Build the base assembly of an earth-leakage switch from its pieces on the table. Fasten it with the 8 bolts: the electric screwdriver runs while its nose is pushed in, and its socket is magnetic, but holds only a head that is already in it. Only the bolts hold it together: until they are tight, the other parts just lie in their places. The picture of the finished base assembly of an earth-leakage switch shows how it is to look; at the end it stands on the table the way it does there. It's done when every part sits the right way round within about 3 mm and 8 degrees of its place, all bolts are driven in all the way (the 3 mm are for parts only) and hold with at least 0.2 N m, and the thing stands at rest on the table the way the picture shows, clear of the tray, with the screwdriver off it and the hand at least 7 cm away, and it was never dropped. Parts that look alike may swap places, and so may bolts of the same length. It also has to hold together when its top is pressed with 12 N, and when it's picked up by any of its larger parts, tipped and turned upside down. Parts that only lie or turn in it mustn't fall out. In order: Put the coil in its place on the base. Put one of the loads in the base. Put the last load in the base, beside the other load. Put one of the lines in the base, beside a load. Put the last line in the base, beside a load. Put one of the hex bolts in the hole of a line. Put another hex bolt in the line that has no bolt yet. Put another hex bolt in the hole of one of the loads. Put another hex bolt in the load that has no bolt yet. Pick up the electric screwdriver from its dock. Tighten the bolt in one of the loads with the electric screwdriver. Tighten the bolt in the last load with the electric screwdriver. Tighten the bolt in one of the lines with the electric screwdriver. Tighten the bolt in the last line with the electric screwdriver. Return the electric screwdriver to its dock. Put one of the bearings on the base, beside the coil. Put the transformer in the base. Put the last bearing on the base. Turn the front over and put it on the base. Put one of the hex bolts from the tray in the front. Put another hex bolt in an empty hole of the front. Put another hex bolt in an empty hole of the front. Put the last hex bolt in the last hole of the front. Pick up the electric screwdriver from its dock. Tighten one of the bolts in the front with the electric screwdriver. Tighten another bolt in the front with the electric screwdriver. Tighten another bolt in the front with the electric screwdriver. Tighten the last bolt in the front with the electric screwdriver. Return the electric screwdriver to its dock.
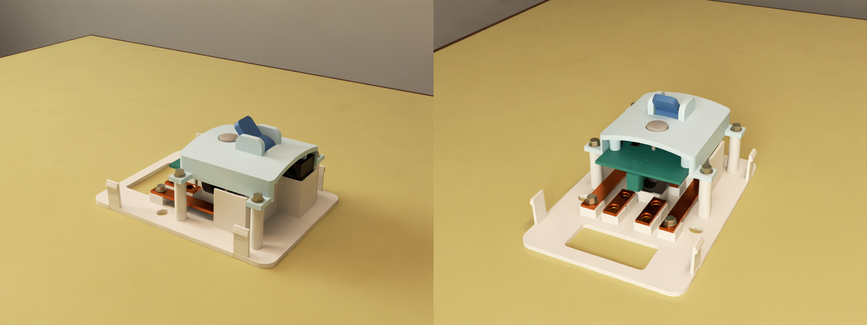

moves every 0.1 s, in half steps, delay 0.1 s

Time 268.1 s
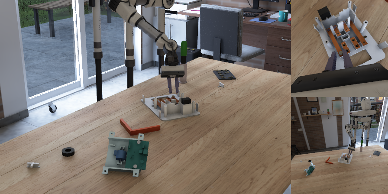C523 R533687715506579439401498488021e465592791

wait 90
R500498500
R500490500
R502480501500500500503e503478499
R510466503501498503500
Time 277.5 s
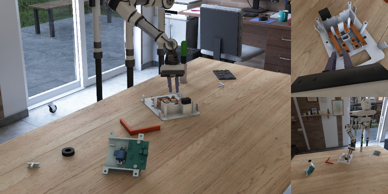C523 R533686715506579439401498488021e465592792

R520454505500496507500
R542462510504492514500
R564476516507488520496e563458462
R585490521508484526500
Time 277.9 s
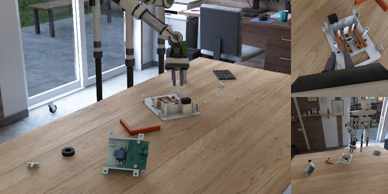C523 R542677718502581441402489482024e473581787

R596498525509480528500
R602500526511478529506e609482447
R601502528513478530500
R601502528513478530500
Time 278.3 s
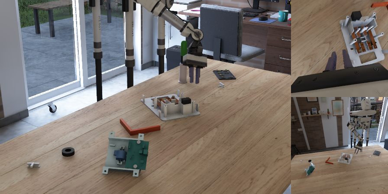C523 R561677722494584446410473467020e489578778

R601502528513478530500e615502469
R598500533515478530500
R596500541517476531500e612506486
R592502548517476531500
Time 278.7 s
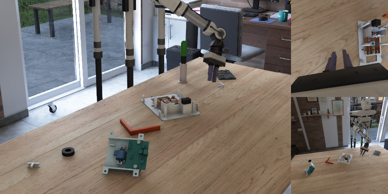C523 R585677731482587454427457447020e520579771

R588500555517474531500
R582500566520474530500e601512505
R577498574523474529500
R568498583523474529500
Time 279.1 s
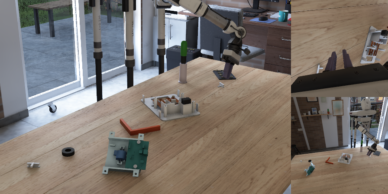C523 R601677742471588461447452430020e536581771

R557500590523474529500e582516517
R546500596524474527500
R539502601525474526500e568514523
R531502603526476524500
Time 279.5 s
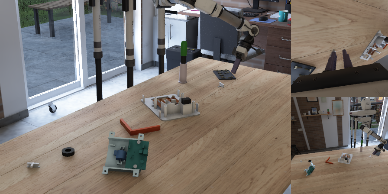C523 R612677762460586470472457414020e554584774

R523498605524478523500
R519498608524478523500e553514524
R518498609525478521500
R516500608525480521500
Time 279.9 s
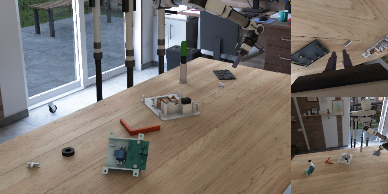C523 R618677789449583478497473404020e569589781

R515500606526480519500e552526530
R514502600524482518500
R513504590523484516500
R511514573520488514500e538528526
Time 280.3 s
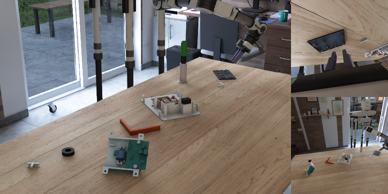C523 R621677810440579485513491401020e580595787

R509524553514490508500
R504536533509494505500
R502544520505498503500
R502536508
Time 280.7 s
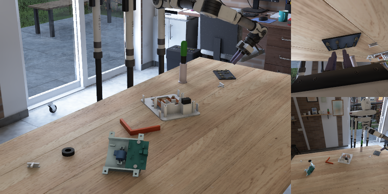C523 R622683818437577488518499402020e584600790

R501524503
R500514500500498500500
hold
hold
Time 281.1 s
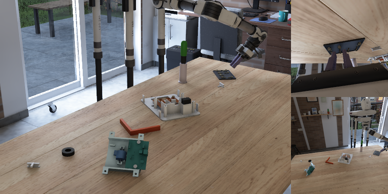C523 R622688819437576487519500402020e585604792

hold
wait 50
R496504500500502500500
R489508498
R482516495500504500500
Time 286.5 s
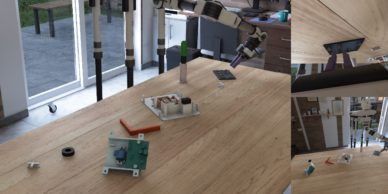C523 R622688819437577488519500402020e585604791

R476522493e488504489
R475526495500504500500
R480524495
R488518497
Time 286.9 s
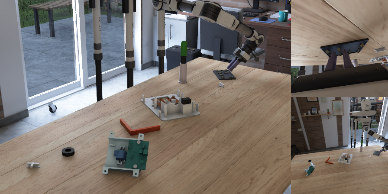C523 R617693818436576489516500401020e583606789

R492514498
R497510498
R498508499
R499506502
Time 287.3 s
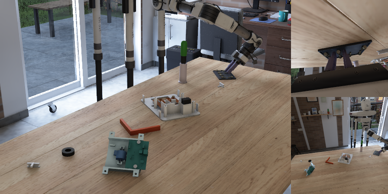C523 R615696817436577490516500401020e581607788

hold
R500502500500500500480
hold
hold
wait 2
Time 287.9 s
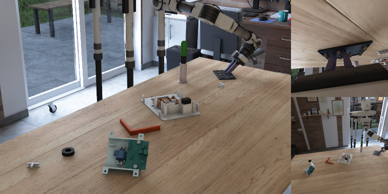C523 R615696817436576490516500401014e582608789

hold
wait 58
R500498500
R500490500
R500474500
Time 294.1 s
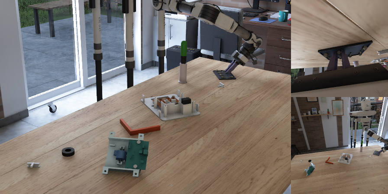C523 R615695817436577489516500401013e581607788

R500454500
R499440497
R498434492498502499500e485454489
R495438476495504497500
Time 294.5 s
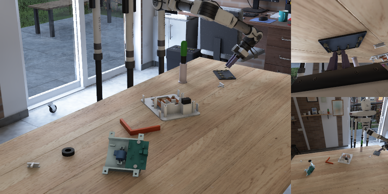C523 R615684816437577489515499401013e579600786

R488454456489508496500
R483474433482514492500
R479486412476518489500e452462475
R474496397473522487500
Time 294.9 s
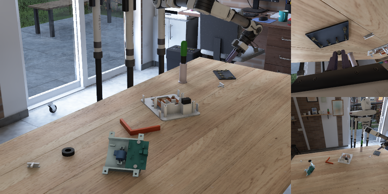C523 R612677803441579485506486401013e571592781

R472500392472522484500
R473500390472522484500e446472478
R475502391473524482500
R475502391473524482500
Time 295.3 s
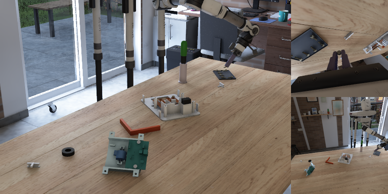C523 R606677779447582479486467407013e559586776

R472502392473524482500e449480485
R467502393472524480500
R460500396472524480500
R453500401473526478500e437484489
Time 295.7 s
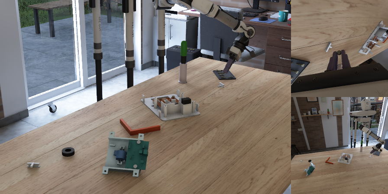C523 R600677759454584472466454418013e550584774

R446500405472528477500
R437500409473528475500
R430500414475526474500e407504488
R422500423475528474500
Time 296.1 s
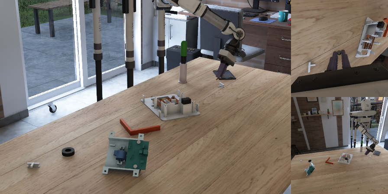C523 R586677736463586463439448440013e530582771

R417500432475528474500
R412500440476526473500
R405500448478526474500
R401500455481526473500e402492522
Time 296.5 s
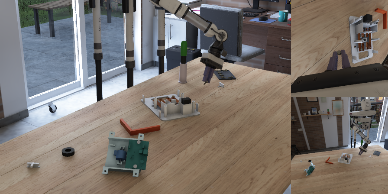C523 R569677724471585456421453460013e514582771

R399498463481526473500
R396498468481526473500
R397498471483524474500e401500540
R397500471485522473500
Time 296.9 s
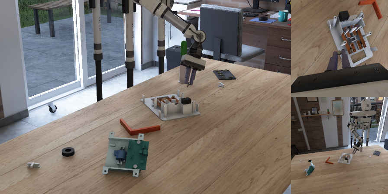C523 R544677715480583448406468485013e487581779

R395500470484524472500e408506551
R397500471485524473500
R402500474487520474500
R416504477488518477500e434520547
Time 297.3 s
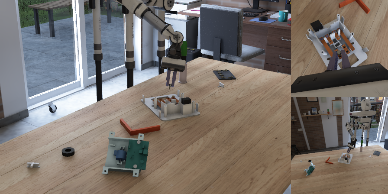C523 R525677710486581443401485502013e473582787

R433516480490514481500
R452528487494510487500
R470540492495506493500
R486538497498504496500
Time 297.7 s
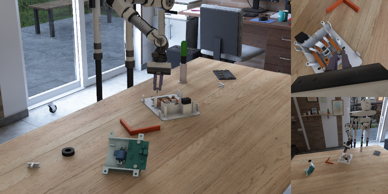C523 R511682706491579439401499513013e461590796

R494530499e501520498
R500518500
R502508501
hold
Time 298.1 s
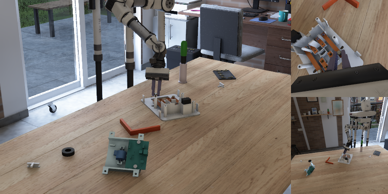C523 R511687706491579439401499514013e461594796

hold
hold
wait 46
R500504500
R500508500501500498500
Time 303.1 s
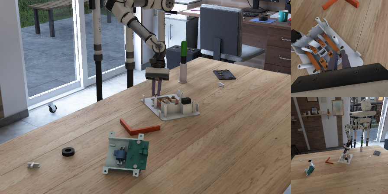C523 R511687706491579439401499514013e461594795

R500510500
R500508500
R500506500
R500506500
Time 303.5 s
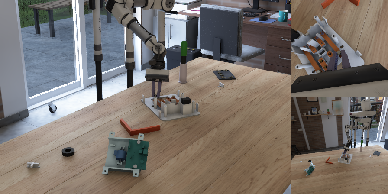C523 R511689706492579439401500514013e461595795

R500506500
R500504500
R499506502
R499510502502500501500
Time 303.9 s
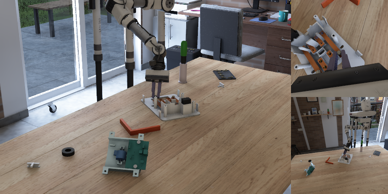C523 R511690706492579439401500513013e461596795

R500500500500500500500
hold
hold
R500500500502500501500
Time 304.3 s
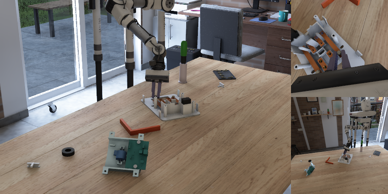C523 R511690706492579439401500513013e461596796

hold
hold
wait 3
R500498500
hold
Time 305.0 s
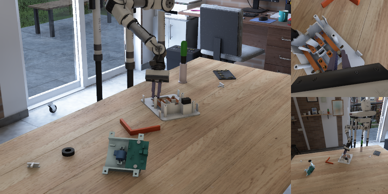C523 R511690706491579440401499513013e461596795

R499500502
R501502503
R502506501
hold
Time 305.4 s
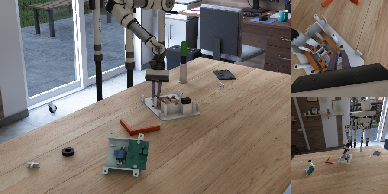C523 R511690706491579440401499513013e461596795

R500502500
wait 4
R500502500
R500506500
R500508500
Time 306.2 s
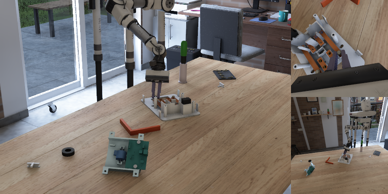C523 R511690706491579440401499513013e461597795

R500506500
R500504500
hold
hold
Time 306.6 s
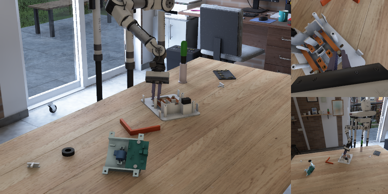C523 R511692706491579440401499513013e461598795

hold
hold
R500500500500500500514
R500500500500500500508
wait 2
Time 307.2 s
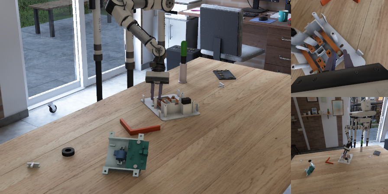C523 R511692706491579440401499513027e461598795

hold
hold
hold
R500496500
R500490500
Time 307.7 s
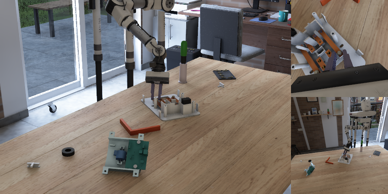C523 R511691706491579440401499513021e461598795

R498484499
R498482499
R500482500
R502486501
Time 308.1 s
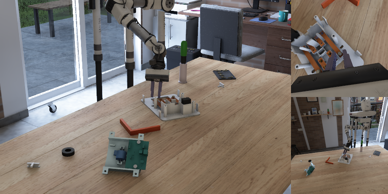C523 R511688706491579440401499513021e460596796

R500492500
hold
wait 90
R502498501
R502488501e503484499
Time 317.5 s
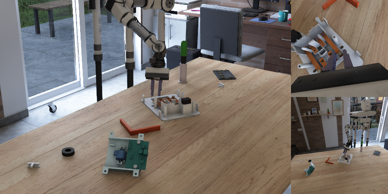C523 R511687706491579440401499513021e460594796

R503478502502500501503
R513470505502496504500
R531466511504494509500
R551476520507488516500
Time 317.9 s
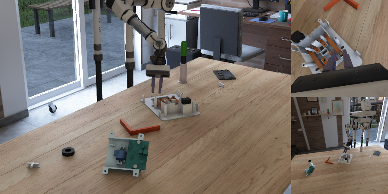C523 R513682707491580440401497512021e462588795

R571492529510484522496e553470459
R584502534515480527500
R592502537517476531500
R595504539517476531500e588482447
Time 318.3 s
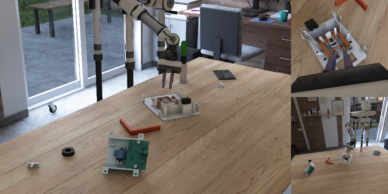C523 R526680712485582445402482500020e471584788

R598502538518476529500
R599502541519476527500
R597502544521476528500e598496462
R596502546521474528500
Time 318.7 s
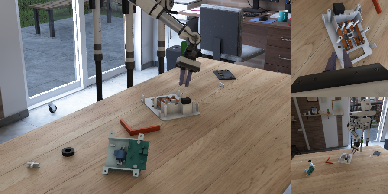C523 R550680722475585453411461476020e496581776

R595502548522474526500
R592502553522474526500e597506480
R588502560523474525500
R587500566525474526500
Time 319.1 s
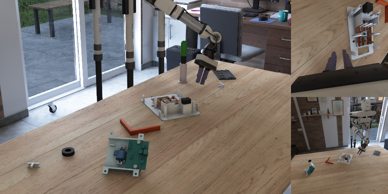C523 R570681733466586461427450453020e517583771

R583502568525474526500e594514494
R579502571526474524500
R576500573527474522500
R571500578527476522500e583520508
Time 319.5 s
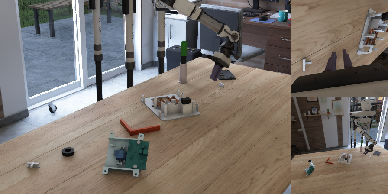C523 R585681746458585469446449433020e532586770

R567500580527476522500
R565502583528474520500e581522516
R563500587528476519500
R562500589528476519500
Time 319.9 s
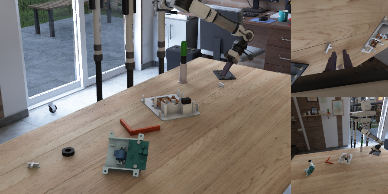C523 R600681764450583477468458415020e550590773

R560502588529476517500e576528528
R558502588529478517500
R557500586528478516500
R551502575527480513500e565528535
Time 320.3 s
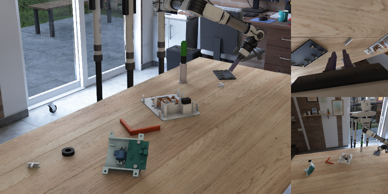C523 R613681783442580486489475404020e566597779

R542506563524484511500e560512537
R530516547517490507500e550504533
R520530530510492503500
R511530513506496501500
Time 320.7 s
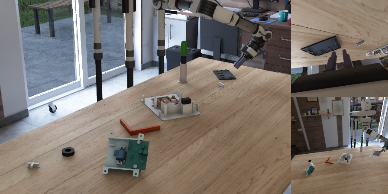C523 R623683798436577492503492400020e580602787

R502522504
R500510500500500500500
R500502500
hold
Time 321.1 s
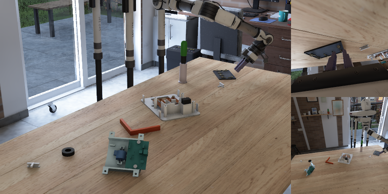C523 R624687799436576492504494400020e581604788

hold
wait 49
R497502501
R491508499
R485514498500502500500
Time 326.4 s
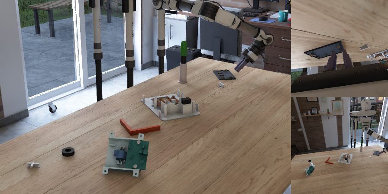C523 R624687799436576492504493400020e581604788

R479520497500504500500
R476524498
R476526498
R482522499
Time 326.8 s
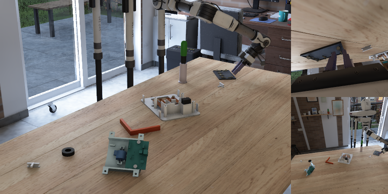C523 R620691798436576493502493400020e578606786

R489516498
R496510500
R500508500
R500508500
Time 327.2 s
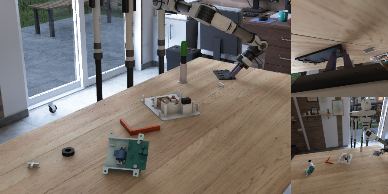C523 R617695798436576493502493400020e577608785

hold
hold
R500504500500500500479
hold
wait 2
